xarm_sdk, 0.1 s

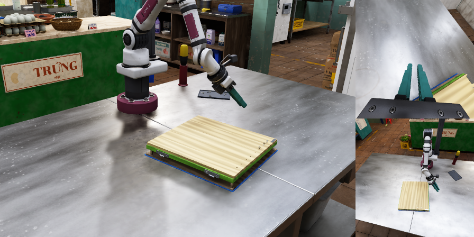R 416 155 97, 30 60 -74, 93 -37 8, 13. Camera 1113 -875 559, -65 65 -40, 70 71 2
arm.set_servo_cartesian([415.6, 155.3, 97.3, 174.2, -41.6, 72.0])
arm.set_gripper_position(137)

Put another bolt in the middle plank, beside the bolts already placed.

arm.set_servo_cartesian([376.4, 189.4, 97.1, 175.7, -36.0, 79.0])
